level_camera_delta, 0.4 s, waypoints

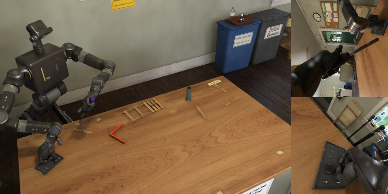R -659 1239 1048, 0 100 1, -78 0 -62, 3, tips 18 34 106, 18 60 108, 6 43 74, -10 40 66, -21 39 60. L -369 976 1175, 32 55 -77, 74 37 57, 0, tips 64 -97 79, 21 -34 81, 5 -28 68, -11 -27 64, -29 -45 75. Base. Camera 2001, -3 59 80, 100 5 0

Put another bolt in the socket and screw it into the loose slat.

R500504500500500500497t500504500i500495500m500500500r500500500l500500500 L500499500500500500500t501501501i500500496m500499497r500499497l500500499 B500500500
